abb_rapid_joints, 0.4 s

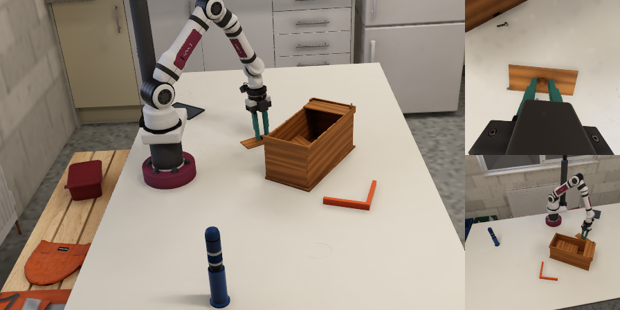R joints -40 40 114 -20 31 103, 296 216 22, 7 -7 -100, -87 -50 -2, 24. Camera 363 -1603 975, -8 87 -49, 100 5 -8
MoveAbsJ [-39.8,39.7,114.1,-20.4,30.8,103.1], vmax, fine, tool0;
g_MoveTo 23.8;

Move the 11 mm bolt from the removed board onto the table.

MoveAbsJ [-41.1,39.1,109.3,-22.8,38.7,95.5], vmax, fine, tool0;
g_MoveTo 19.8;
